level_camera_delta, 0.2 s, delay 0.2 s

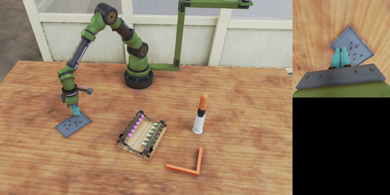R -344 840 816, 0 100 0, 19 0 -98, 6. Camera 884, 0 68 74, 100 0 0

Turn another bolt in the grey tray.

R505508504500570500494
